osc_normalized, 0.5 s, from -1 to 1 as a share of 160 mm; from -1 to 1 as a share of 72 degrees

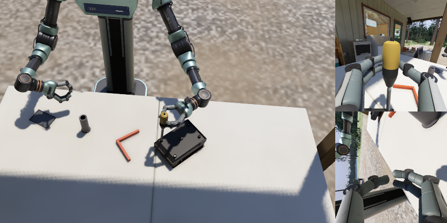R 470 -155 877, -22 84 -50, 41 -39 -82, 6, tips 0 -12 130, 12 11 130, -12 10 131. L 686 329 1010, 64 -77 6, -77 -64 1, 30, tips 0 23 144, 12 -24 146, -12 -24 146. Base. Camera 1479 285 2164, -59 4 -81, -3 100 7

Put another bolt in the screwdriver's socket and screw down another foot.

[0.000, 0.000, 0.000, 0.000, 0.000, 0.000, 0.91, 0.000, 0.000, 0.000, 0.000, 0.000, 0.000, 0.000, 0.000, 0.000, 0.003, 0.002, -0.025, 0.000, 0.000, 0.000, 0.76, 0.000, 0.000, 0.000, 0.000, 0.000, 0.000, 0.000, 0.000, 0.000, 0.000, 0.000, 0.000]
